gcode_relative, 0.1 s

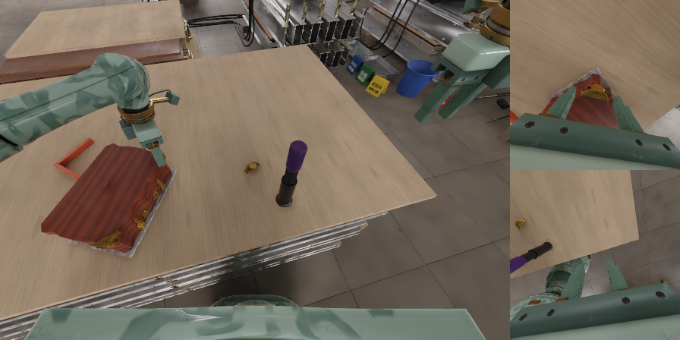R 450 -322 292, 1 0 -100, 18 -98 1, 39. L 510 270 105, -7 9 -99, -84 -54 1, 68. Base. Head 0 56. Camera 168 0 528, 56 0 -83, 0 -100 0

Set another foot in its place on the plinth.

T2 G91 G1 X-0.1 Y-0.6 Z5.6
